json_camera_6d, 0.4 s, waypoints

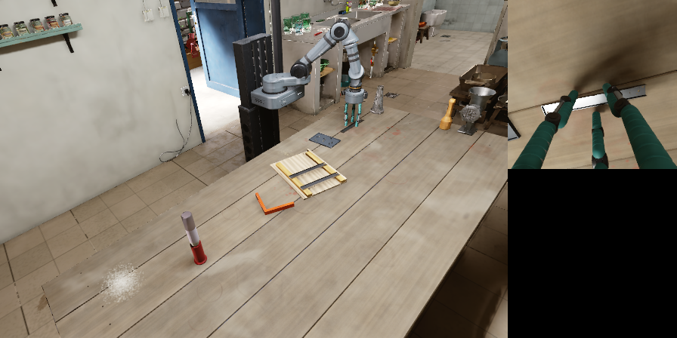R 578 -274 1785, 10 81 58, 34 -58 74, 54. Base. Camera 1657, -10 -81 -58
{"arm": {"position": [0.578, -0.274, 1.785], "rotation": [-0.934, -0.126, 0.335, 0.344, -0.577, 0.741], "gripper": 0.054}, "base": [0.000, 0.000, 0.000]}

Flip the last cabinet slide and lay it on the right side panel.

{"arm": {"position": [0.578, -0.267, 1.790], "rotation": [-0.933, -0.118, 0.340, 0.343, -0.578, 0.741], "gripper": 0.054}, "base": [0.000, 0.000, 0.000]}
